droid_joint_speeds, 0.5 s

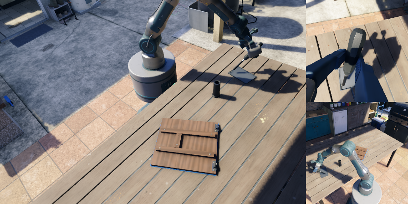R joints -29 27 105 33 25 125, 564 353 889, 27 41 -87, 83 -55 0, 29. Torso joints 58. Base. Camera 1053 -800 1770, -57 40 -72, 69 71 -15

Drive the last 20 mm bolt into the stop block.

[-0.03, 0.04, -0.03, 0.00, 0.00, -0.01, 1.00, 0.000, 0.000, 0.000, 0.000]
